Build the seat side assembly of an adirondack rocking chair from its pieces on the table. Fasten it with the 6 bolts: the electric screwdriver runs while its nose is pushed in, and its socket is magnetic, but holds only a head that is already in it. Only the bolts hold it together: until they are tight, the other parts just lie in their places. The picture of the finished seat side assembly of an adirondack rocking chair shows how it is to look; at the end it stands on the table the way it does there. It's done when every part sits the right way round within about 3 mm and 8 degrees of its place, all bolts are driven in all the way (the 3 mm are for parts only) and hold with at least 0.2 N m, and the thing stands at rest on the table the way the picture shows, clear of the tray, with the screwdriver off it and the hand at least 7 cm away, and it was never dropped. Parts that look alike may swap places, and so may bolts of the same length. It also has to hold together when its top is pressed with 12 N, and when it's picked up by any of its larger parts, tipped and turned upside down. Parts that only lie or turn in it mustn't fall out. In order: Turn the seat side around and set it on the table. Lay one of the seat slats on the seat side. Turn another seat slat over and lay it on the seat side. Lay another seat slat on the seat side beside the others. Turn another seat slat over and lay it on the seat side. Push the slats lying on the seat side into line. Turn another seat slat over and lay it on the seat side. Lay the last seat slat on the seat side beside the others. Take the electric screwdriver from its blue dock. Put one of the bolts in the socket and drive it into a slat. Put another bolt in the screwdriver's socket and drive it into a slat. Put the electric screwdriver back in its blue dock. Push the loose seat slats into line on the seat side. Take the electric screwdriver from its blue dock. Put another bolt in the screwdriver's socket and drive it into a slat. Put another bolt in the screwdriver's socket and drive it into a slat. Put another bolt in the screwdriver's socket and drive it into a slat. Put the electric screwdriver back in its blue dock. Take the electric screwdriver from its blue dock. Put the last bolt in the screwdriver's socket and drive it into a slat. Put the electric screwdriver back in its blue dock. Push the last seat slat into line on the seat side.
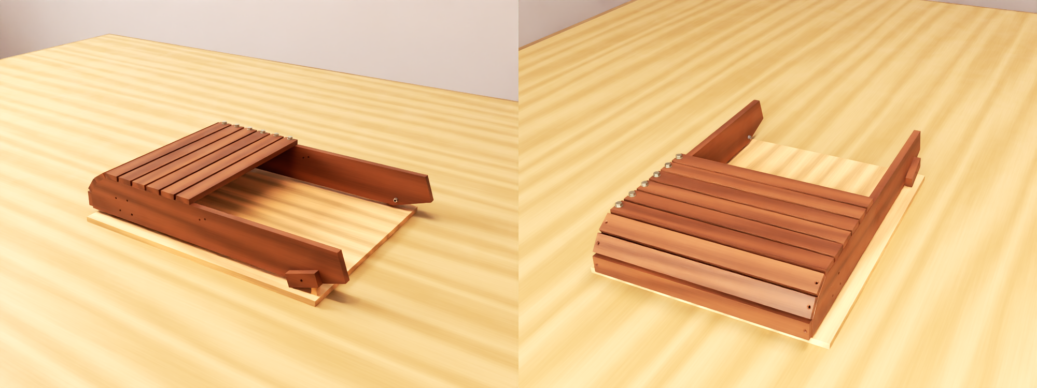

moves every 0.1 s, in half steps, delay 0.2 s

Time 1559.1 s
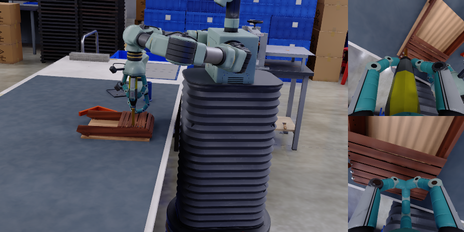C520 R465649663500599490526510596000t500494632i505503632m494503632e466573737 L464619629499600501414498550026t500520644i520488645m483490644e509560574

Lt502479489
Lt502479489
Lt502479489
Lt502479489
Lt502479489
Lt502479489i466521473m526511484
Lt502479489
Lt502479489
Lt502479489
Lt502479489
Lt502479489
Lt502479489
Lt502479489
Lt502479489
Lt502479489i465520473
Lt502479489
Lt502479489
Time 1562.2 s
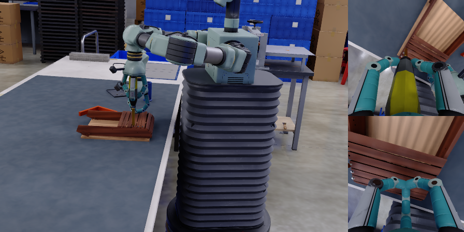C520 R465649663500599490526510596000t500494632i505503632m494503632e466573737 L464619629499600501414498550026t500520644i520488645m483490644e509561574

Lt502479489
Lt502479489
Lt502479489
Lt502479489
Lt502479489
Lt502479489
Lt502479489
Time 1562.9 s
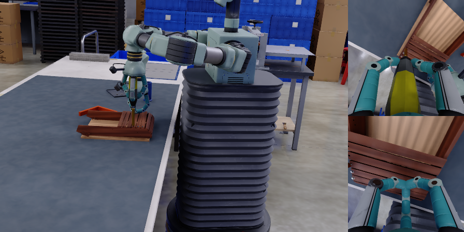C520 R465649663500599490526510596000t500494632i505503632m494503632e466573737 L464619629499600501414498550026t500520644i520489645m483490644e509561574

Lt502479489
Lt502479489
Lt502479489
Lt502479489
Lt502479489
Lt502479489
Lt502479489
Lt502479489i465520473
Lt502479489
Lt502479489
Lt502479489
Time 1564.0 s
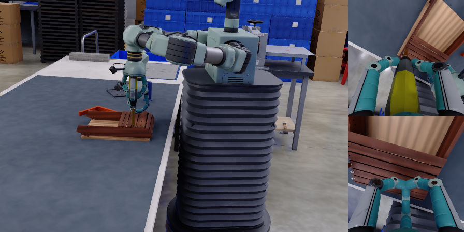C520 R465649663500599490526510596000t500494632i505503632m494503632e466573737 L464619629499600501414498550026t500520644i520488645m483490644e509561574

Lt502479489
Lt502479489
Lt502479489
Lt502479489
Lt502479489
Lt502479489
Lt502479489
Lt502479489
Lt502479489
Lt502479489
Lt502479489
Lt502479489i466521473
Lt502479489
Lt502479489
Lt502479489
